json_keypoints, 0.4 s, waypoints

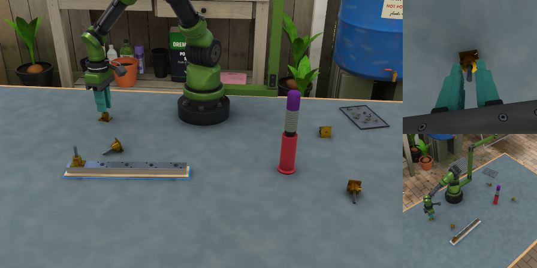R 72 -308 49, 1 2 -100, 98 -20 0, 20. Camera 1293 145 668, -86 -10 -50, -11 99 -1
{"arm": {"points": [71.2, -311.2, 168.6, 52.4, -304.4, 48.6, 91.4, -312.4, 48.7]}}

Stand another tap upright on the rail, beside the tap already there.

{"arm": {"points": [71.0, -309.9, 168.5, 61.5, -307.9, 48.5, 81.1, -311.9, 48.6]}}
